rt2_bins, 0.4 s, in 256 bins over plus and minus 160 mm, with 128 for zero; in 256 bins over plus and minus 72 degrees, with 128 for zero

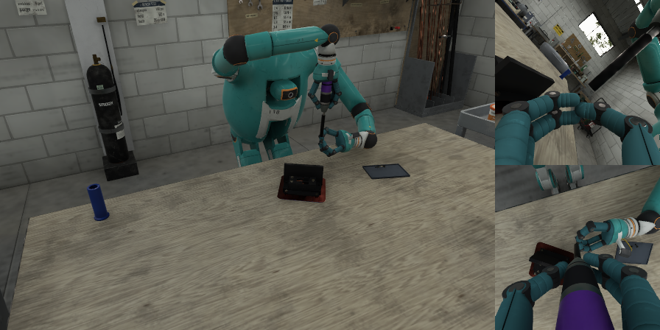R 440 -1 271, -4 4 -100, 21 98 3, 20, tips 0 -20 145, 12 15 146, -12 20 145. L 434 -1 119, -4 -99 15, -67 13 73, 0, tips 0 6 129, 12 -6 130, -12 -4 130. Base. Camera 1411 -722 664, -81 35 -47, 41 91 -3

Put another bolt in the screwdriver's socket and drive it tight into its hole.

0 128 128 128 128 128 128 245 128 128 128 128 128 128 128 128 128 128 126 139 124 127 128 255 128 128 128 128 128 128 128 128 128 128 128 128
